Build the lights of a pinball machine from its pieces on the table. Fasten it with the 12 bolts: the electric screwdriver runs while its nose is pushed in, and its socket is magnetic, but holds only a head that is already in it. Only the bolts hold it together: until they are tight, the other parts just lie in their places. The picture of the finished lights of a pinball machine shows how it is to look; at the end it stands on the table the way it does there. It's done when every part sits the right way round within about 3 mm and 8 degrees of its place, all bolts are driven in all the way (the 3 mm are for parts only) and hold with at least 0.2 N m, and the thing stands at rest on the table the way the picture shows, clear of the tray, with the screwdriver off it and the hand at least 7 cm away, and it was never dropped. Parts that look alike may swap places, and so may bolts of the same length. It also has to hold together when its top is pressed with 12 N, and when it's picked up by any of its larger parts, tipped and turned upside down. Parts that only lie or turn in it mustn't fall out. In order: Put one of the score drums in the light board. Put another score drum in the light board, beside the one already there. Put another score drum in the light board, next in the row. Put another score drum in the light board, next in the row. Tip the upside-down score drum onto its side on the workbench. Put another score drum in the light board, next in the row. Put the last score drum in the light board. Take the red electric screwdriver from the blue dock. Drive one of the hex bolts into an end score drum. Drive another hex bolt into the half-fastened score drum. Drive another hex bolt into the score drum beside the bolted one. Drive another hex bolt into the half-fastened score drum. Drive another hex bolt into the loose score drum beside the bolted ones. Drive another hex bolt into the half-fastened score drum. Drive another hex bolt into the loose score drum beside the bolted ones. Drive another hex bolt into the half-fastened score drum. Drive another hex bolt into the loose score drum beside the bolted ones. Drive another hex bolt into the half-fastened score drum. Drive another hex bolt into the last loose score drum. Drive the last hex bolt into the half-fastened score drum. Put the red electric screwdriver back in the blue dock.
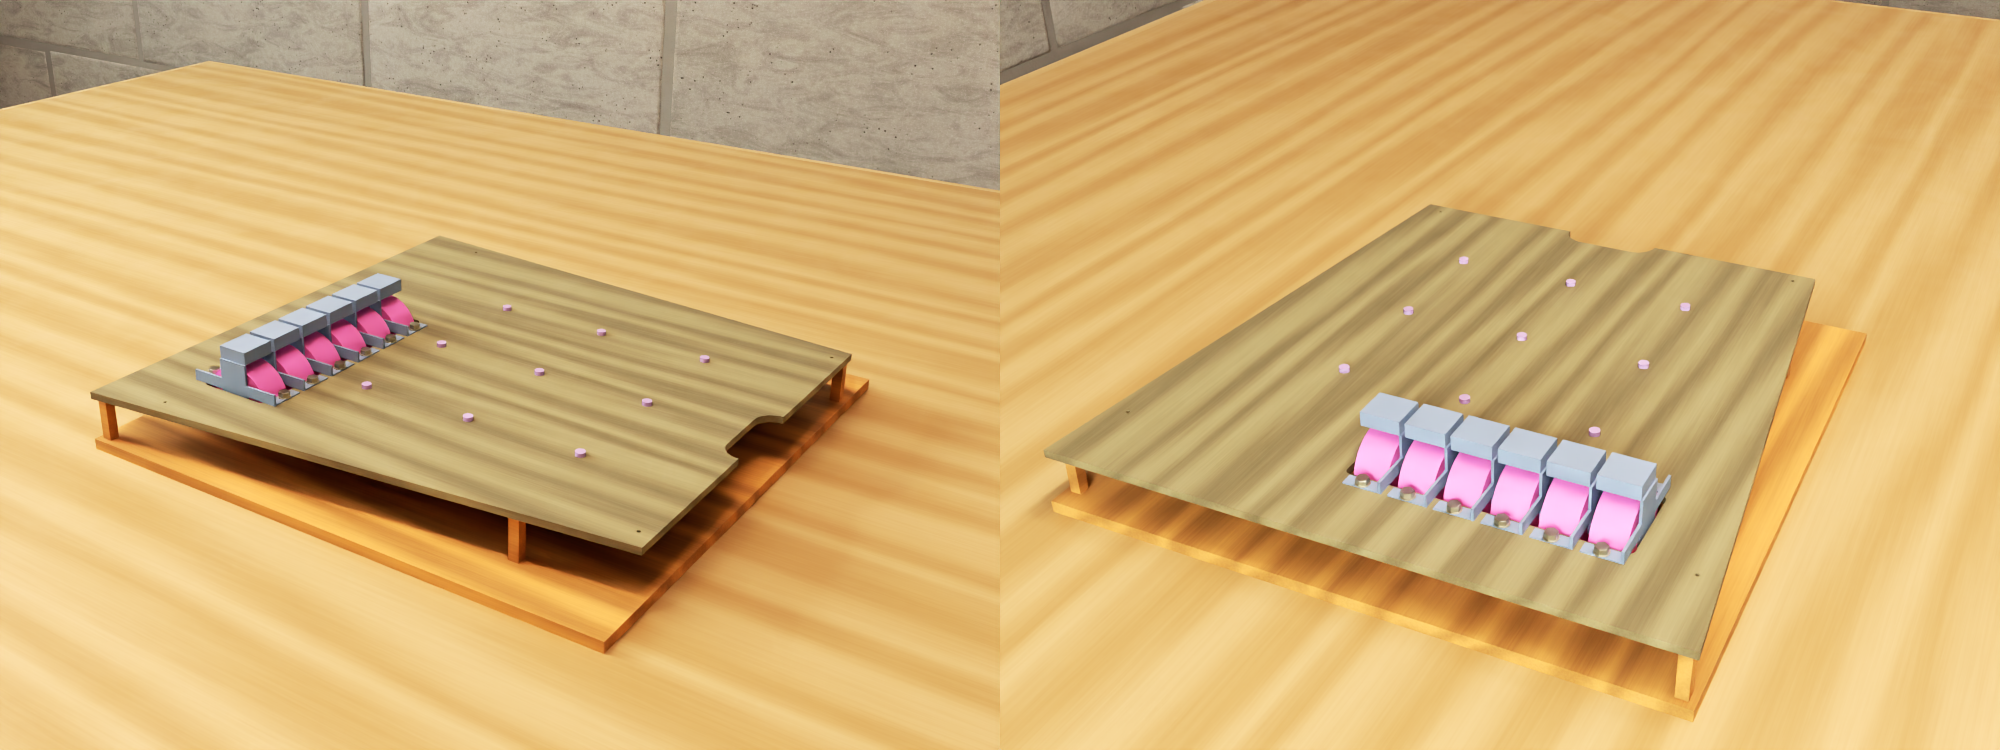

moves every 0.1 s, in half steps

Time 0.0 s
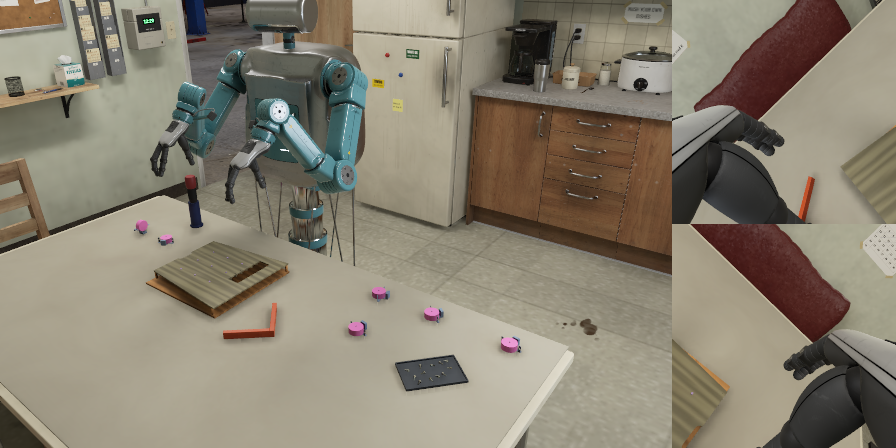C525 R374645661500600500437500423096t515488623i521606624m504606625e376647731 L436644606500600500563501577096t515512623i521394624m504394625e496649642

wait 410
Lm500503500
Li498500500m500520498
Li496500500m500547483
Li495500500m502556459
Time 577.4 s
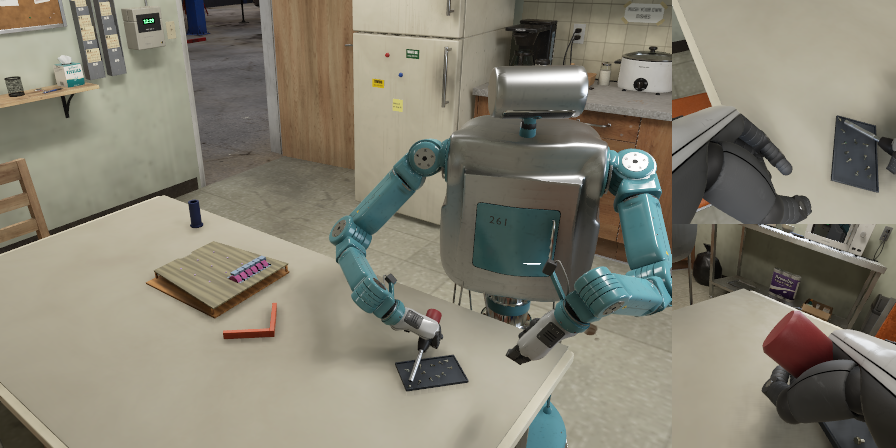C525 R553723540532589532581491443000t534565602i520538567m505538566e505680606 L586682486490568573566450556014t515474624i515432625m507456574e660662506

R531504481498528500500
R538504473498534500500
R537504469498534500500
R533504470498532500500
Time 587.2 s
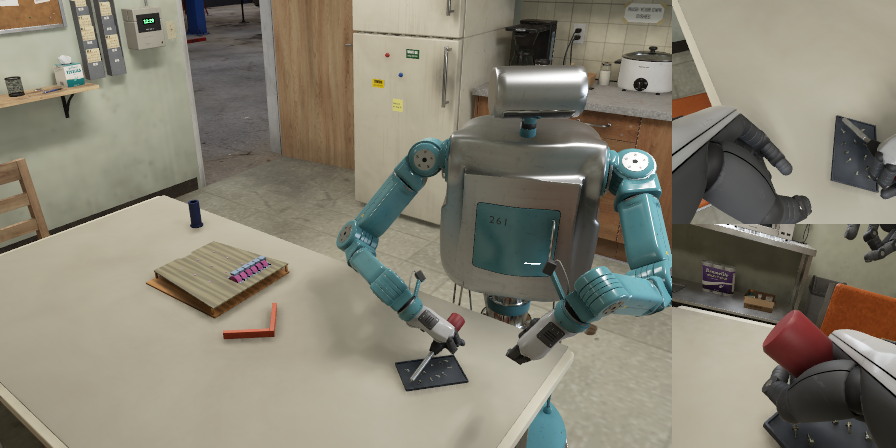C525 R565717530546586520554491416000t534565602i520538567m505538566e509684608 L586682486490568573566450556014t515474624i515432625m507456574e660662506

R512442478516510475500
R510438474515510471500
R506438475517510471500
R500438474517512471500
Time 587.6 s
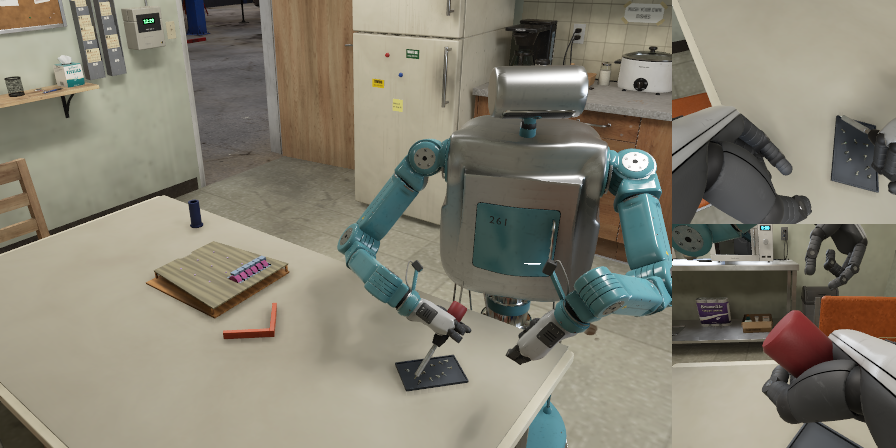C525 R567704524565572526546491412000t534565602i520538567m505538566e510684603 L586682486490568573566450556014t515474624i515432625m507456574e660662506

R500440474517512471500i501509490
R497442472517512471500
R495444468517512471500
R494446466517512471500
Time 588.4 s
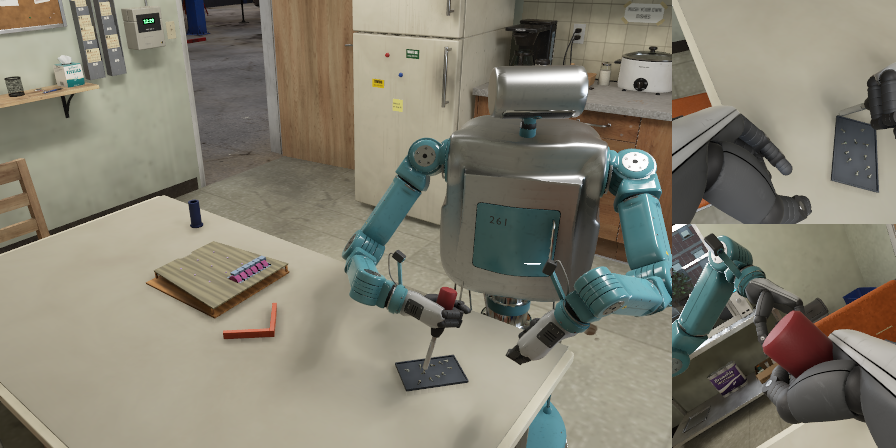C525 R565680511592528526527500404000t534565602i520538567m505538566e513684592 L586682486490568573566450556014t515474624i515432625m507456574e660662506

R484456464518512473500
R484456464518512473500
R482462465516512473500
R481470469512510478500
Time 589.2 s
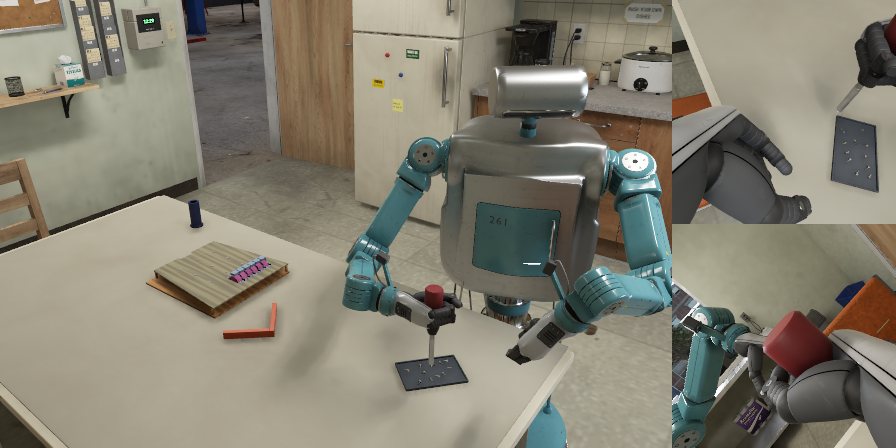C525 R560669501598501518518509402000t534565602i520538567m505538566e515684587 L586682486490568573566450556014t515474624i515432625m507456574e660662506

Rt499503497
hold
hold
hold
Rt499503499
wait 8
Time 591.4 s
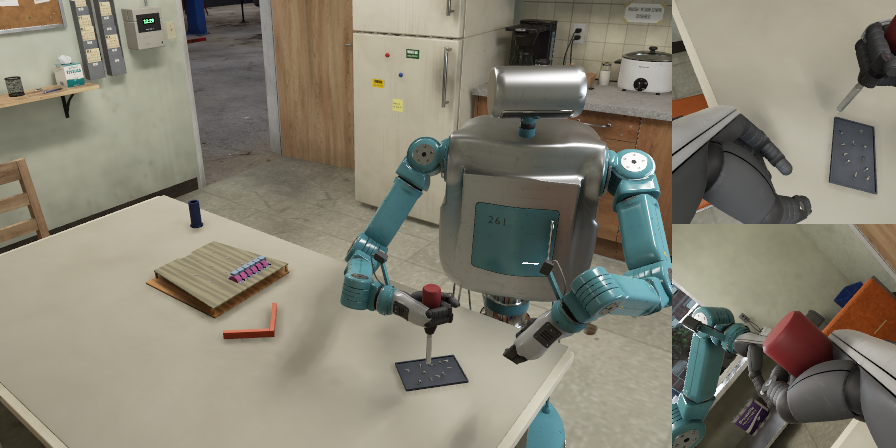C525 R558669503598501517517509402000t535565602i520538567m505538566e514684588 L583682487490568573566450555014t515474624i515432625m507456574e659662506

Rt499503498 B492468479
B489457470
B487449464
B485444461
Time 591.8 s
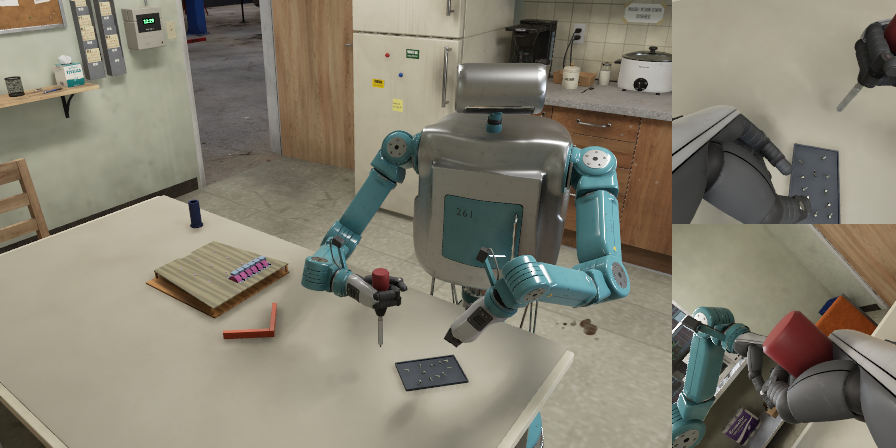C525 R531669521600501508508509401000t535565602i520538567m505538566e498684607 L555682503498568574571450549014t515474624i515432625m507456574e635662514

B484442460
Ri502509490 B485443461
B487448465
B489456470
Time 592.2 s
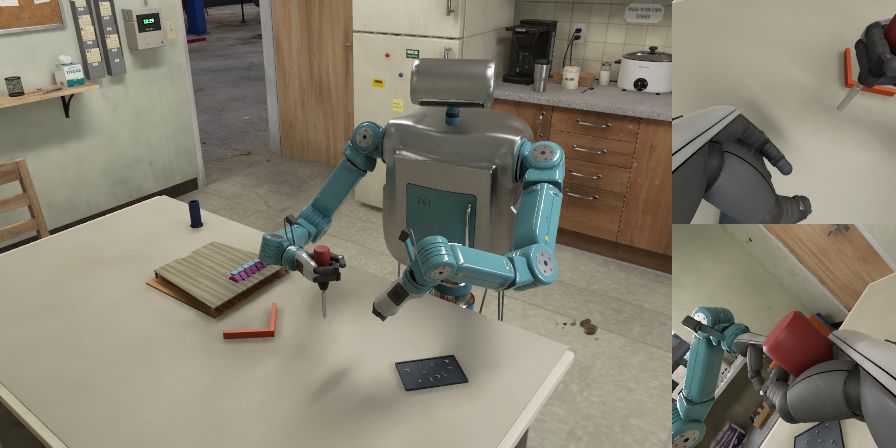C525 R500669547600501496496509400000t535565602i520538567m505538566e477684637 L522682526506568573576450540014t515474624i515432625m507456574e602662528

B491466476
B494478484
Rm501508493 B497491493
B500493495
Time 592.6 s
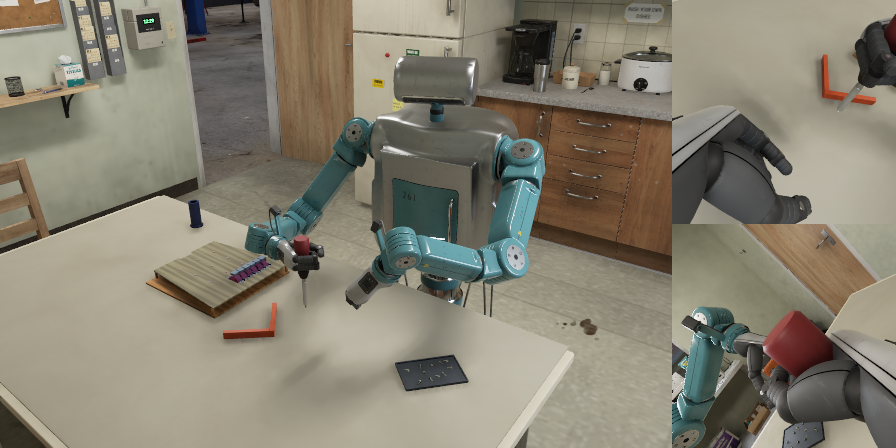C525 R491669557600501492492509401000t535565602i520538567m506538566e470684651 L511682535509568573578450537014t515474624i515432625m507456574e589662535

B501484489
Rm500508493 B501469479
B500456470
Rt498503498 B500446464
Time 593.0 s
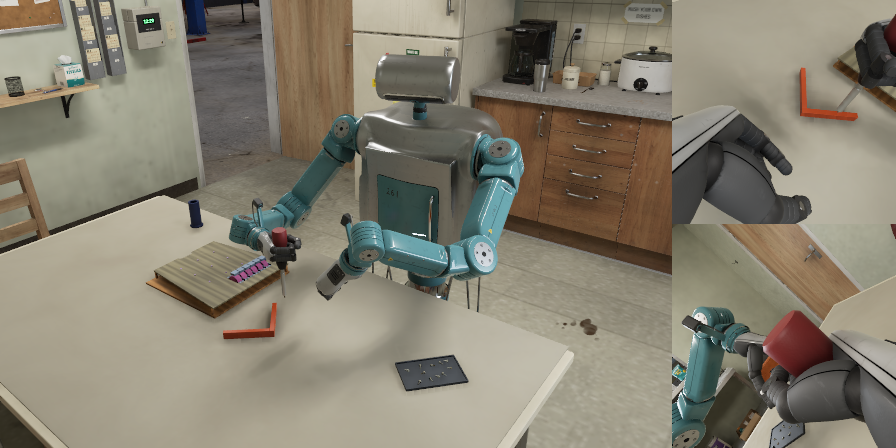C525 R472669571599501485485509402000t535565602i520538567m506538566e460684664 L491682548514568572581450531014t515474624i515432625m507456574e572662541

B500441461
B500440460
Rt499501499 B500441461
B500446464
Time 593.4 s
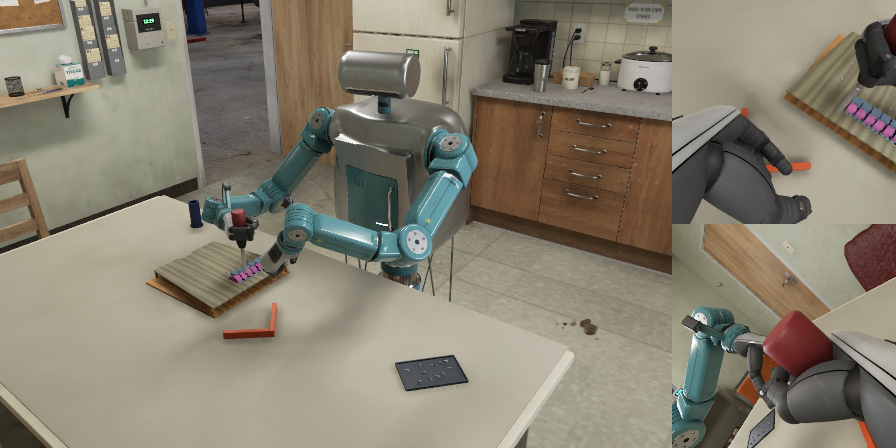C525 R442669600596501473473509404000t534565602i520538567m506538566e442684693 L458682575523568570584450521014t515474624i515432625m507456574e538662558

Rt500501500i501509491 B500454469
Rt500501500 B500465475
B500477484
Rm499508493 B500490493
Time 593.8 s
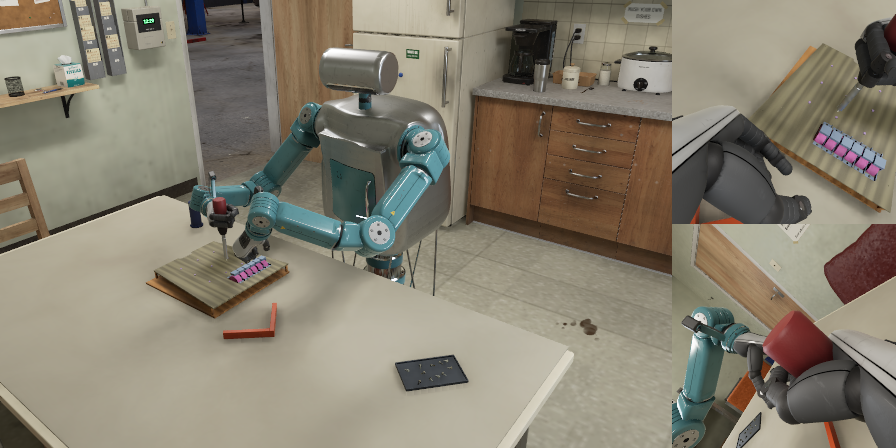C525 R428669617594501467467509406000t535564603i520538567m506538566e432684713 L442682591528568568585449516014t515474624i515432625m507456574e518662570

hold
Rt500502498
hold
hold
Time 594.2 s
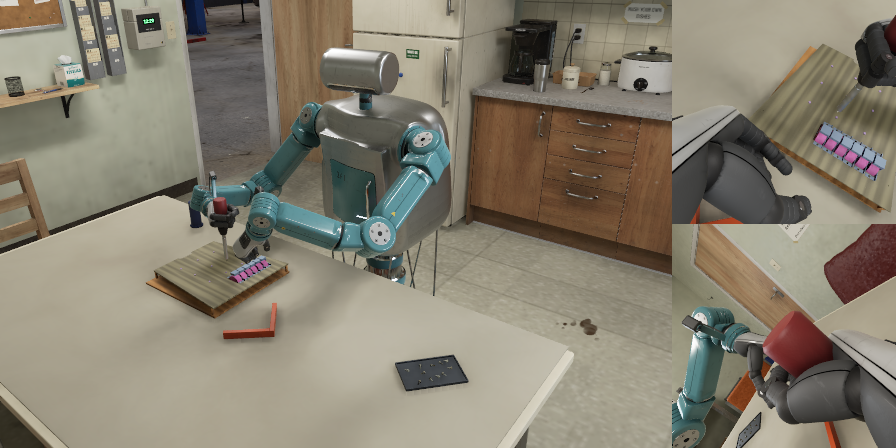C525 R429669617594501467467509406000t535565602i520538567m505538566e432684713 L443682590528568568585450516014t515474624i515432625m507456574e518662570

R500500500500500502500t499502499
Rm501508492
R500498500
hold
Rt499503498
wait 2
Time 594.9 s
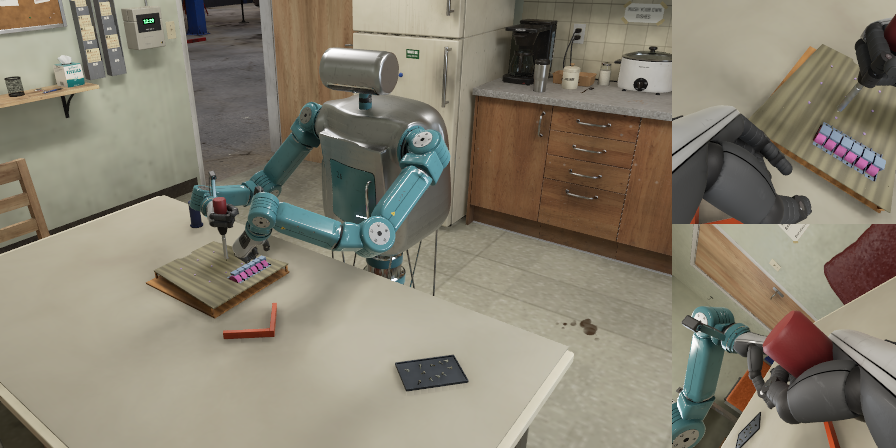C525 R429669617594501467467509406000t535565602i520538567m506538566e432684713 L443682590528568568585450516014t515474624i515432625m507456574e517662570

hold
hold
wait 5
Ri501509490
hold
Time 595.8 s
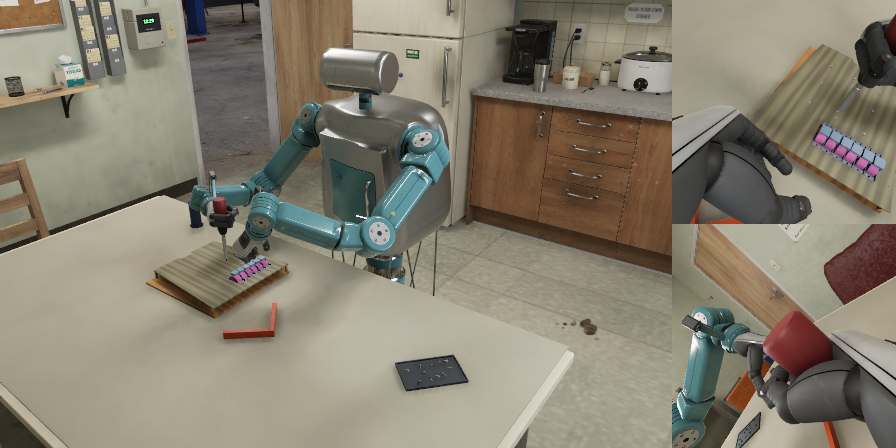C525 R429669617594501467467509406000t535565602i520538567m506538566e432684713 L443682590528568568585450516014t515474624i515432625m507456574e517662570

hold
hold
hold
hold
Rt499503498
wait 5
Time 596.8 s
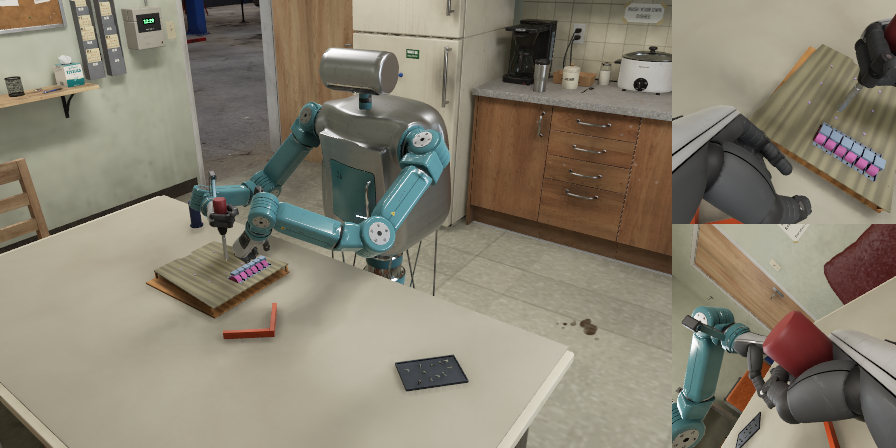C525 R429669617594501467467509406000t534565602i520538567m506538566e432684713 L443682590528568568585450516014t515474624i515432625m507456574e517662570

hold
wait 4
Rm500508493
hold
hold
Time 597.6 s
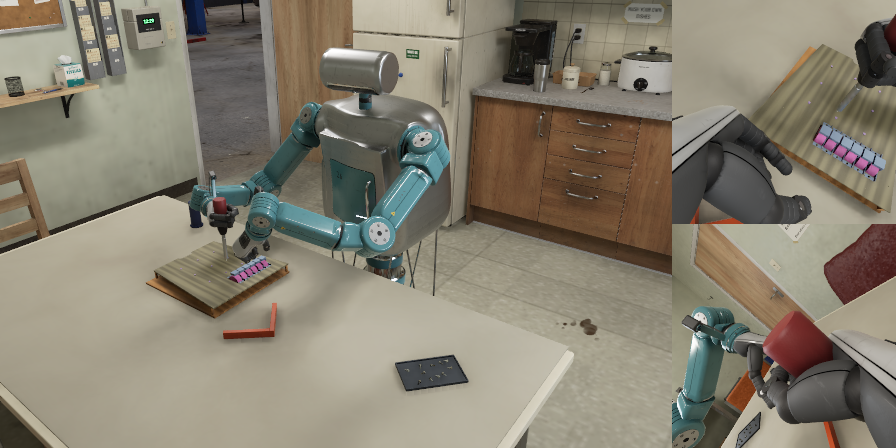C525 R429669617594501467467509406000t534565602i520538567m505538566e432684713 L443682590528568568585450516014t515474624i515432625m507456574e517662570

hold
hold
Rt499504499i502509491
Rm500508492
hold
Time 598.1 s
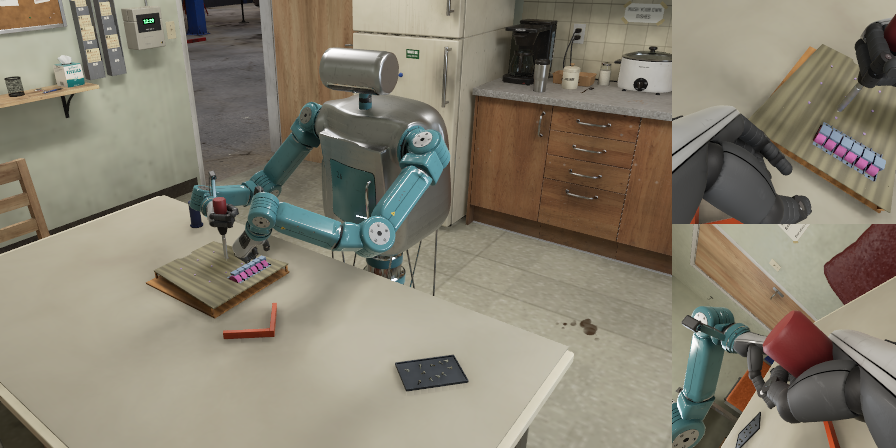C525 R429669617594501467467509406000t535565603i520539567m505538566e432684713 L443682590528568568585450516014t515474624i515432625m507456574e517662570

hold
Rt499504497
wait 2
Rt498504497
hold
Rt498503496
Ri501508490
Rt499503497
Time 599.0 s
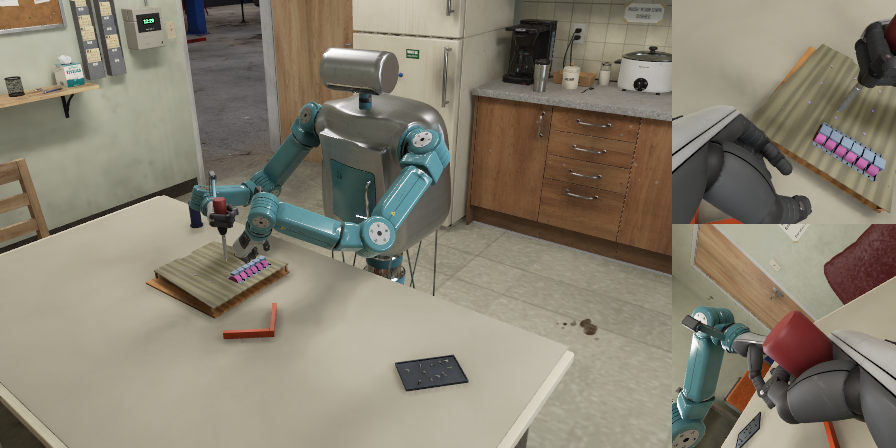C525 R429669617594501467467509406000t534566601i520538567m505538566e432684713 L443682590528568568585450516014t515474624i515432625m507456574e517662570

hold
hold
hold
Rt499503499
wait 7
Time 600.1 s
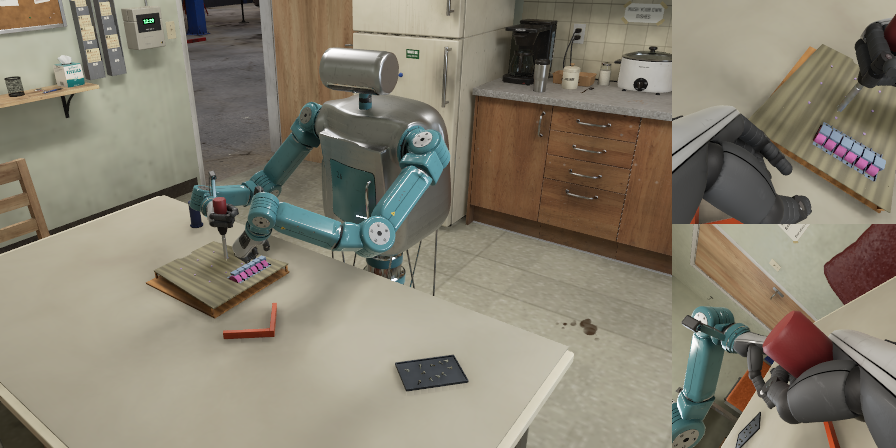C525 R429669617594501467467509406000t534565602i520538567m505538565e432684713 L443682590528568568585450516014t515474624i515432625m507456574e517662570

Rt500503498
hold
hold
hold
Rm500508493
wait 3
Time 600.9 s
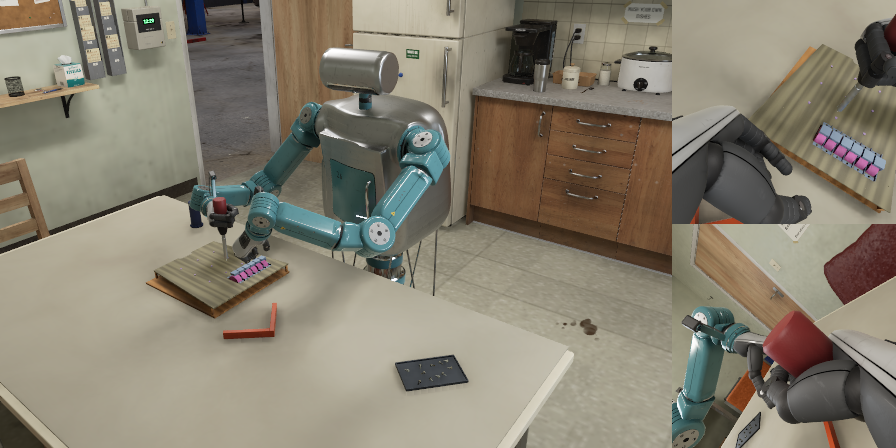C525 R429669617594501467467509406000t535565602i520538567m505538566e432684713 L443682590528568568585450516014t515474624i515432625m507456574e517662570

hold
Rt499503498
hold
Ri502509491
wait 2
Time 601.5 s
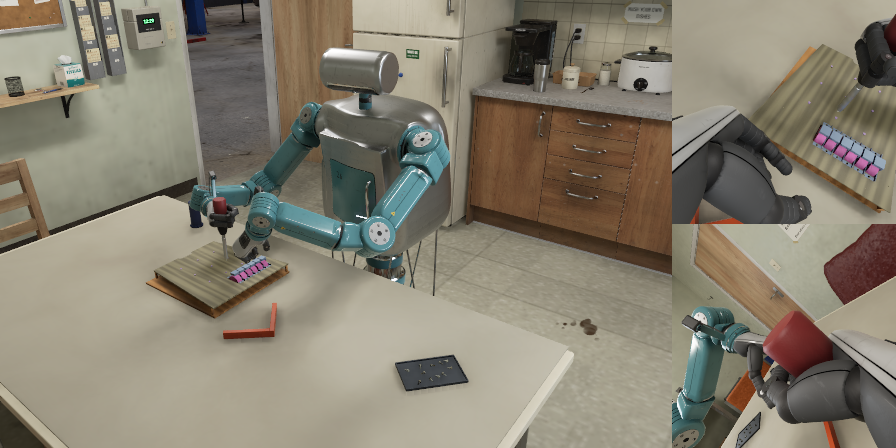C525 R429669617594501467467509406000t535565602i520538567m505538566e432684713 L443682590528568568585450516014t515474624i515432625m507456574e517662570

hold
hold
Rt498503499
hold
hold
Ri501509490
hold
Rt499503497m501508492
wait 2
R502504500
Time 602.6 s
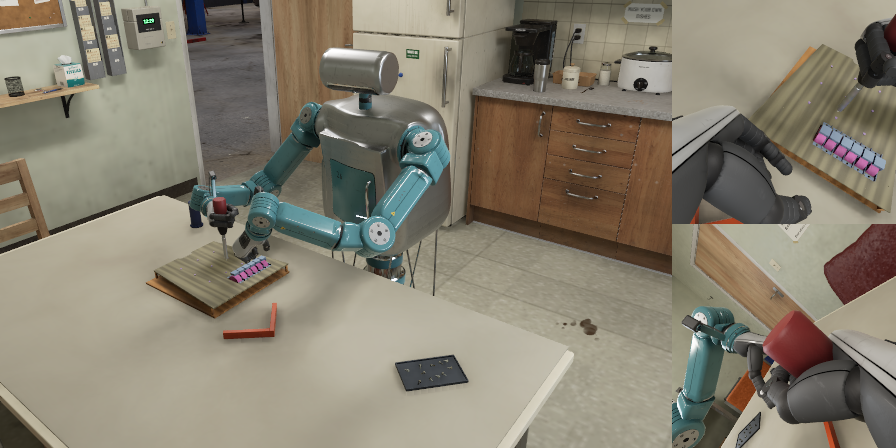C525 R429669617594501467467509406000t534565601i520538567m506538566e432684713 L443682590528568568585450516014t515474624i515432625m507456574e517662570

R504522499
R506538499
R506544497
R506542497
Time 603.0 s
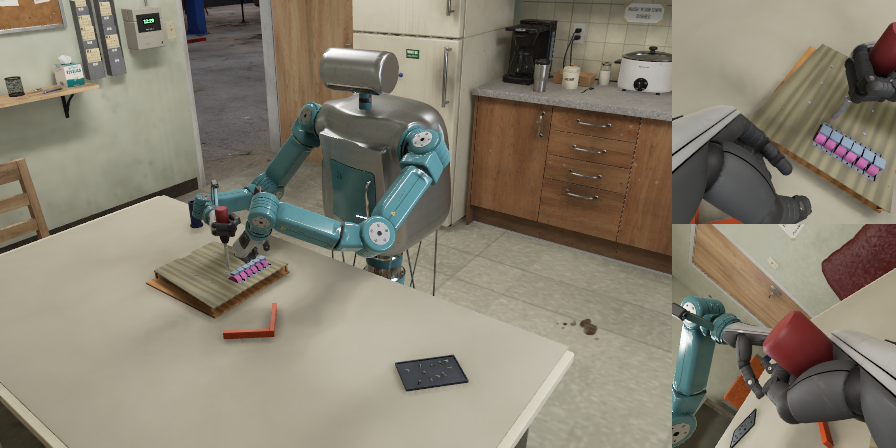C525 R430677616594501467467509406000t534566601i520538567m506538566e435685713 L443682590528568568585450516014t515474624i515432625m507456574e517662570

R506530499m500508493
R504516499
R502508500t500503499
R500506500
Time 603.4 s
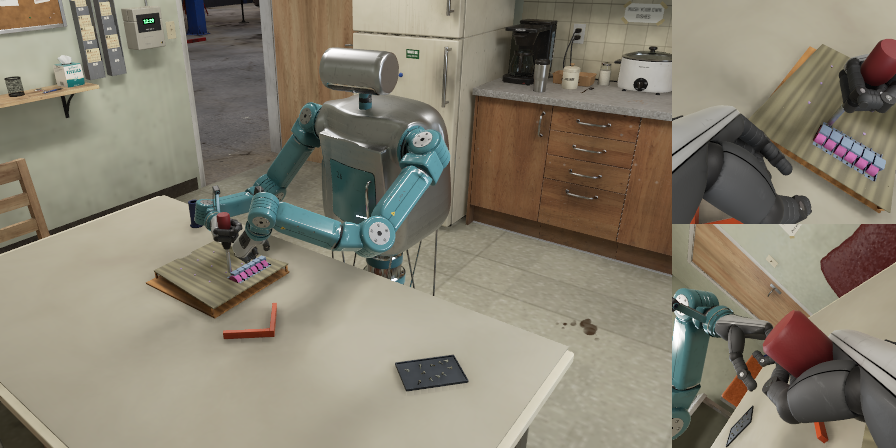C525 R430681616594501467467509406000t534565602i520538567m506538566e436687712 L443682590528568568585450516014t515474624i515432625m507456574e517662570

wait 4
Rm499508492
hold
Rt499503497
hold
hold
hold
Rm501508492
hold
hold
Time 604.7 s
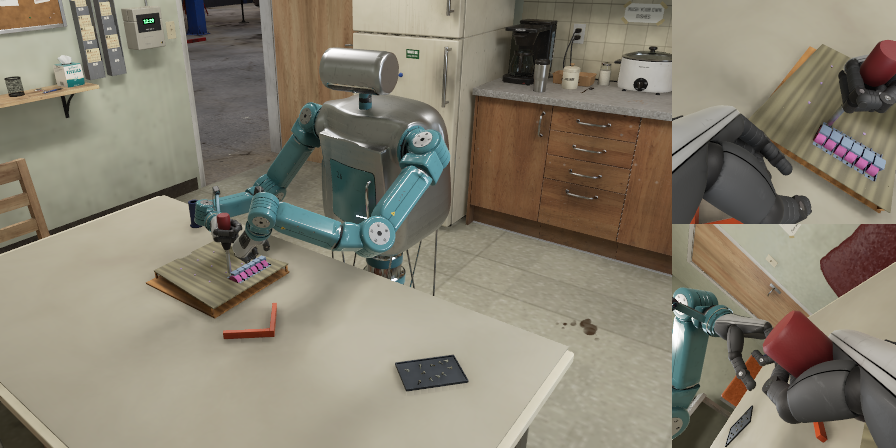C525 R430681616594501467467509406000t535566601i520538567m505538565e436687712 L443682590528568568585450516014t515474624i515432625m507456574e517662570

Rt499502499
hold
Rm500508493
hold
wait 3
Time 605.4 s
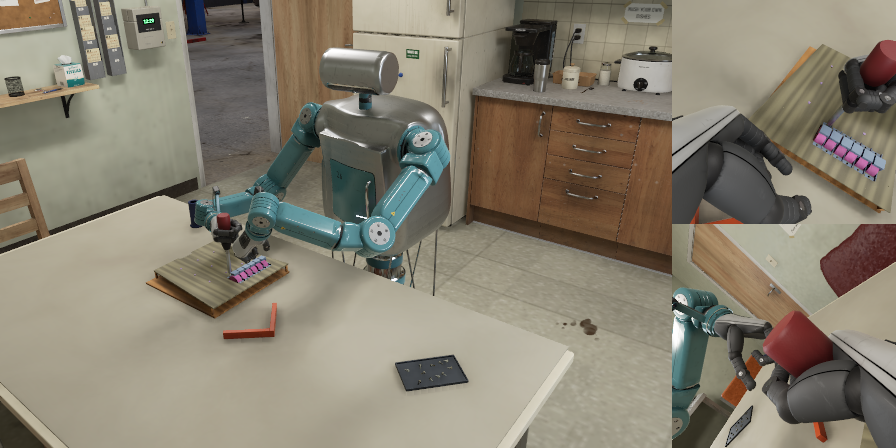C525 R430681616594501467467509406000t534565601i520538567m505538566e436687712 L443682590528568568585450516014t515474624i515432625m507456574e517662570

hold
hold
hold
Rt499502499
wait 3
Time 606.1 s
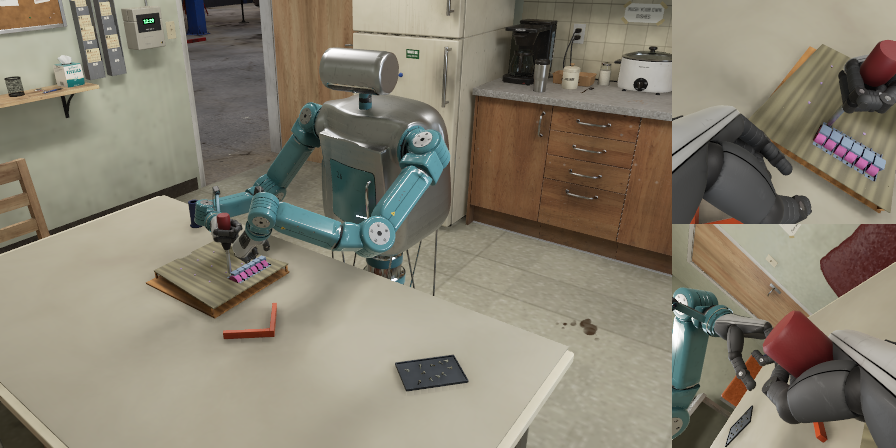C525 R430681616594501467467509406000t534565602i520538567m505538566e436687712 L443682590528568568585450516014t515474624i515432625m507456574e517662570

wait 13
Rm500508492
hold
hold
hold
hold
Rt498503499
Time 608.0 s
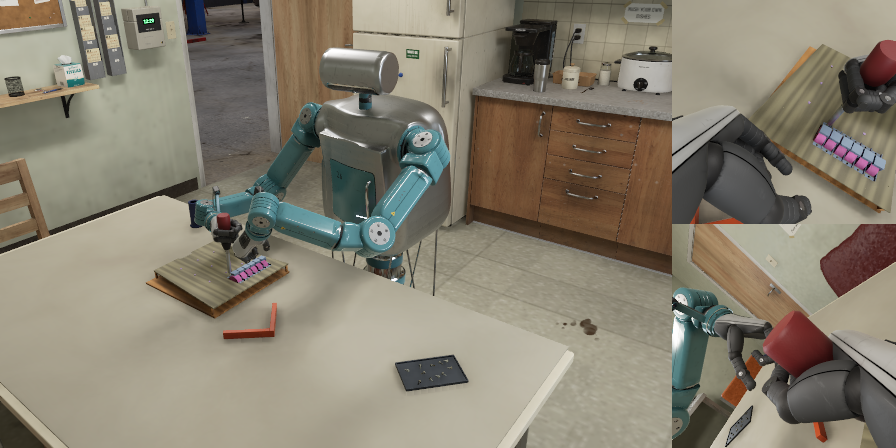C525 R430681616594501467467509406000t534565602i520538567m505538566e436687712 L443682590528568568585450516014t515474624i515432625m507456574e517662570

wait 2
Rt499503499
hold
Rt499503498
hold
R500500500
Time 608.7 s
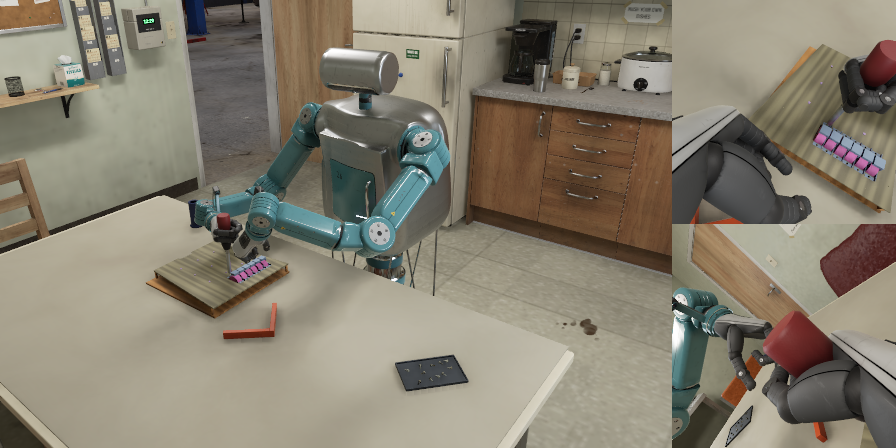C525 R430681616594501467467509406000t534565603i520538567m505538566e436687712 L443682590528568568585450516014t515474624i515432625m507456574e517662570

R498502500t500503497
R498504500
R498504500
R500504500t499503498
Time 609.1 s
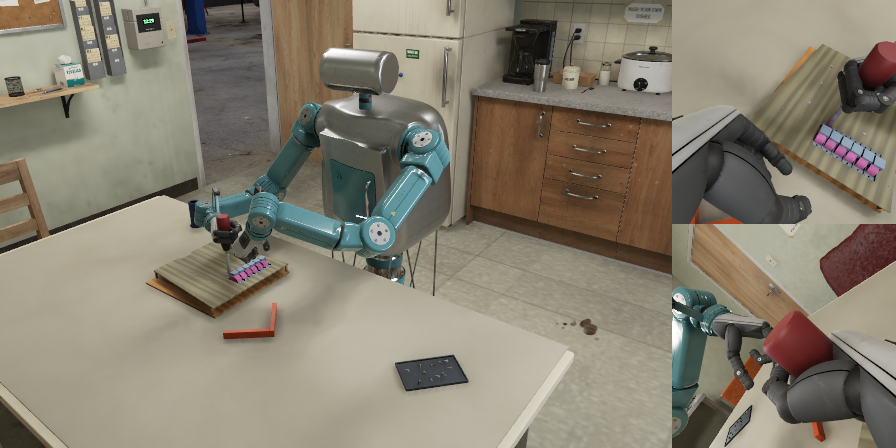C525 R430682616594501467467509406000t535565602i520538567m505538565e436687712 L443682590528568568585450516014t515474624i515432625m507456574e517662570

hold
R500502500
R500502500
hold
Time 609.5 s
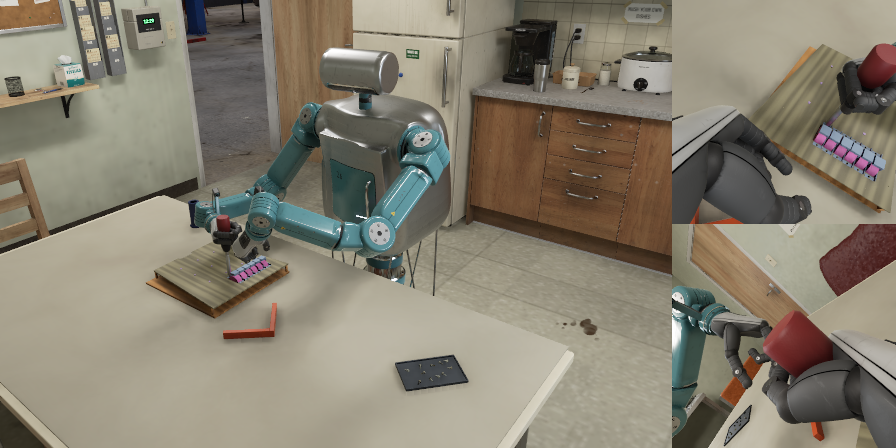C525 R430682616594501467467509406000t534565602i520538567m505538565e436687712 L443682590528568568585450516014t515474624i515432625m507456574e517662570

R500500500
R500500500
R500500500
hold
Rm501508493
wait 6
Rm500508493
hold
hold
hold
hold
Rm500508492
hold
hold
hold
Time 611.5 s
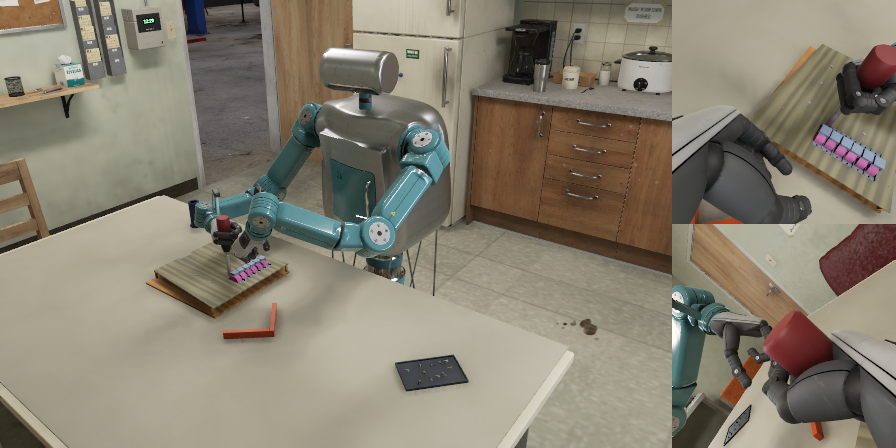C525 R430683616594501467467509406000t534565602i520538567m505538566e436687712 L443682590528568568585450516014t515474624i515432625m507456574e517662570

hold
hold
hold
hold
Rm499508493
hold
hold
hold
hold
Rm501508492
hold
hold
hold
hold
Rt499502499
hold
hold
hold
hold
hold
hold
hold
hold
hold
Rt499503498
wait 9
R500500500
hold
R500502500
R502502500
hold
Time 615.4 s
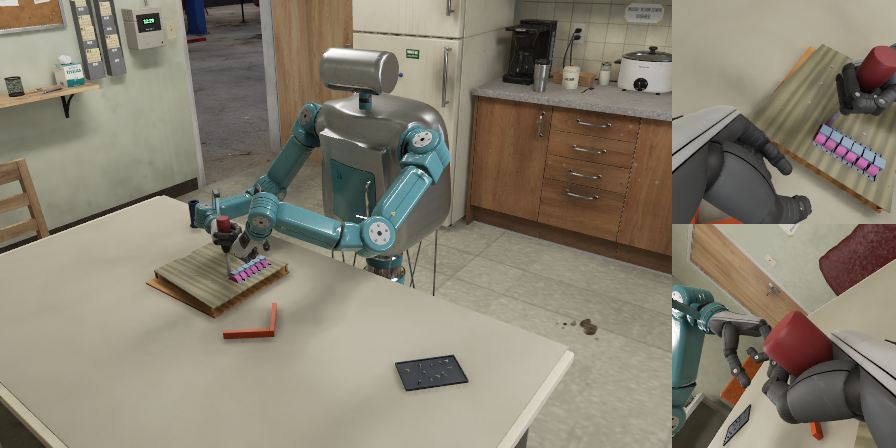C525 R430683616594501467467509406000t534565602i520538567m505538566e437687712 L443682590528568568585450516014t515474624i515432625m507456574e517662570

hold
R500500500m500508493
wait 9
R500500500
hold
hold
hold
hold
R500502500
hold
hold
hold
hold
hold
hold
Rt499503497
Rm500508492
hold
hold
Rt499502499
hold
hold
hold
Rt499502499
hold
hold
Rt499502499
hold
hold
hold
Rt499502499
hold
hold
hold
hold
R502502498
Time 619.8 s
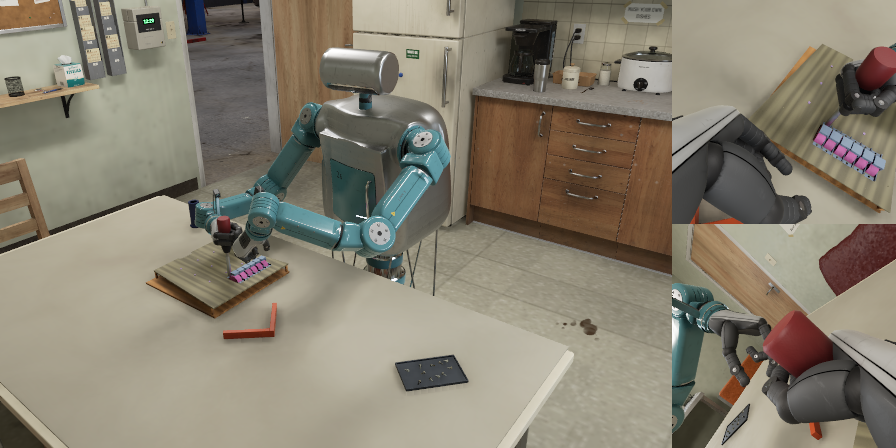C525 R430683616594502467467509406000t534565602i520538567m505538566e437687712 L443682590528568568585450516014t515474624i515432625m507456574e517662570

R506502497
R506502497t499503499
hold
hold
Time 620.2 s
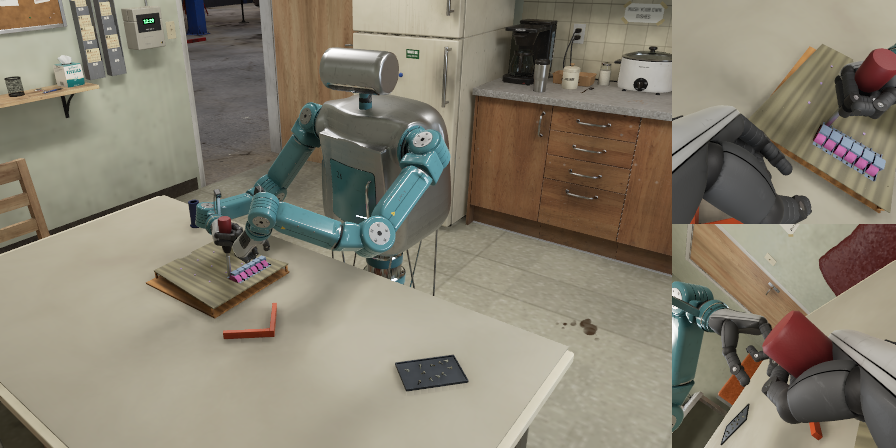C525 R431684616594503467466509406000t534565602i520538567m505538565e437687712 L443682590528568568585450516014t515474624i515432625m507456574e517662570

hold
R500502498
R498502498
R498502502
R499500504
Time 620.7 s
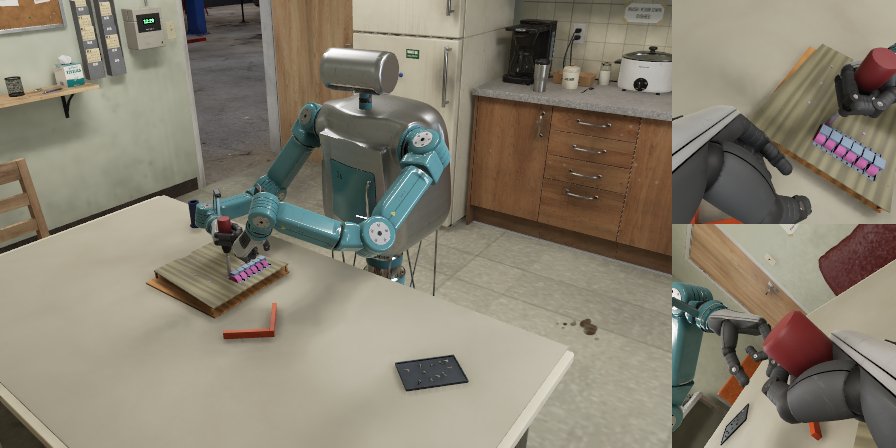C525 R430683616594503467466509406000t534565602i520538567m505538565e437687712 L443682590528568568585450516014t515474624i515432625m507456574e517662570

hold
Rm501508493
hold
Rt499503497
hold
Rm500508493
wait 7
Rt499502499
Rm499508493
hold
hold
R500502500
hold
hold
Rm501508492
hold
Rt500502499
hold
hold
hold
